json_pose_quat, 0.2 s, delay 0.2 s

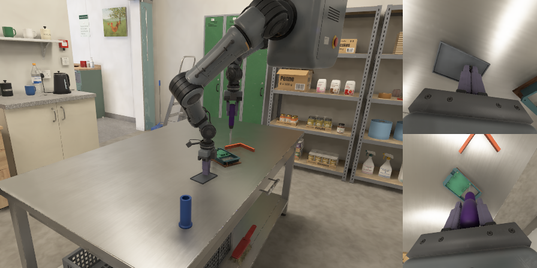R 379 -108 261, 0 -1 -100, -79 -61 1, 34. L 330 157 22, 0 0 -100, 28 -96 0, 6. Base. Camera -387 1042 561, 62 -73 -29, -76 -65 3
{"right": {"position": [0.379, -0.108, 0.261], "rotation": [0.003, 0.897, -0.442, 0.000], "gripper": 0.034}, "left": {"position": [0.330, 0.157, 0.022], "rotation": [0.001, 0.990, 0.141, -0.002], "gripper": 0.006}, "base": [0.000, 0.000, 0.000]}

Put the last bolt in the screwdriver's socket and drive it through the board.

{"right": {"position": [0.379, -0.108, 0.262], "gripper": 0.024}, "left": {"position": [0.318, 0.157, 0.018], "rotation": [0.000, 0.990, 0.141, -0.002], "gripper": 0.005}}
